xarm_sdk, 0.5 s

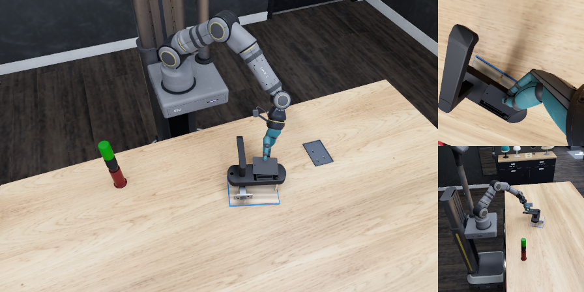R 545 178 851, 80 -54 -26, -22 13 -97, 0, tips 13 33 104, 14 43 105, 6 38 53. Base. Camera 1124 -217 1789, -58 22 -79, 35 94 0
arm.set_servo_cartesian([545.1, 178.4, 850.8, -104.9, -0.8, -123.9])
arm.set_gripper_position(0)
arm.move_thumb(13.3, 33.5, 103.8)
arm.move_index(14.0, 43.1, 105.1)
arm.move_middle(5.5, 38.0, 52.7)
base.move(0.0, 0.0, 0.0)

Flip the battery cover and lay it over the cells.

arm.set_servo_cartesian([544.8, 176.4, 846.3, -106.2, 2.9, -123.9])
arm.move_thumb(15.1, 40.2, 101.8)
arm.move_index(15.3, 36.0, 102.4)
arm.move_middle(5.5, 38.0, 52.6)
